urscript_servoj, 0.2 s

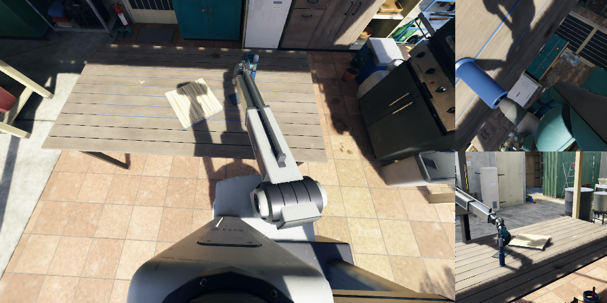R joints -10 76 246 -80 -30 -4, 929 21 168, 51 -83 -21, 81 55 -22, 26, tips 16 26 122, 21 69 123, 5 65 124, -11 64 119, -27 66 108. Torso joints 690. Base. Camera 11 173 884, 36 1 -93, 3 -100 0
servoj([-0.1794, 1.3190, 0.246, -1.3966, -0.5217, -0.0702])
rq_move(184)
set_thumb([0.016, 0.026, 0.122])
set_index([0.021, 0.069, 0.123])
set_middle([0.005, 0.065, 0.124])
set_ring([-0.011, 0.064, 0.119])
set_little([-0.027, 0.066, 0.108])
set_torso([0.690])
set_base([0.000, 0.000, 0.0000])

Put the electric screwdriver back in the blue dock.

servoj([-0.1792, 1.3185, 0.246, -1.3978, -0.5215, -0.0689])
rq_move(225)
set_thumb([0.016, 0.066, 0.101])
set_index([0.021, 0.058, 0.120])
set_middle([0.005, 0.039, 0.109])
set_ring([-0.011, 0.060, 0.118])
set_base([0.000, 0.000, 0.0001])
